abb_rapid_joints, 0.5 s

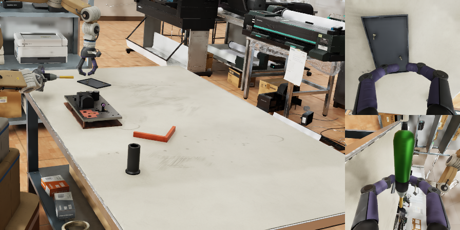R joints 33 18 -70 88 -28 13 26, 285 117 852, -5 99 -16, -4 16 99, 27, tips 0 -22 146, 0 21 146. L joints 88 41 -107 68 -71 9 168, 435 384 800, -5 -7 -100, -64 -76 9, 13, tips 0 15 130, 0 -14 130. Torso joints 482. Base. Camera 833 -2004 1457, 2 94 -33, 100 1 8
T_ROB_R: MoveAbsJ [32.9,18.2,-69.5,88.3,-27.8,13.1,26.3], vmax, fine, tool0;
T_ROB_R: g_MoveTo 26.8;
T_ROB_R: Set_thumb [0.0,-22.5,145.6];
T_ROB_R: Set_index [0.0,20.9,146.0];
T_ROB_L: MoveAbsJ [87.6,41.3,-107.1,68.2,-71.2,9.1,168.2], vmax, fine, tool0;
T_ROB_L: g_MoveTo 12.8;
T_ROB_L: Set_thumb [0.0,15.1,130.2];
T_ROB_L: Set_index [0.0,-14.3,130.4];
Set_torso [482.1];
Set_base [0.0,0.0,0.0];

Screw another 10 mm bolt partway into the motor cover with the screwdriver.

T_ROB_R: MoveAbsJ [32.9,18.3,-69.5,88.4,-27.8,13.1,26.4], vmax, fine, tool0;
T_ROB_R: g_MoveTo 11.8;
T_ROB_R: Set_thumb [0.0,5.8,133.3];
T_ROB_R: Set_index [0.0,-17.9,124.9];
T_ROB_L: MoveAbsJ [88.1,36.5,-110.0,60.7,-68.9,9.6,158.5], vmax, fine, tool0;
T_ROB_L: Set_thumb [0.0,14.9,130.2];
T_ROB_L: Set_index [0.0,-15.1,130.5];
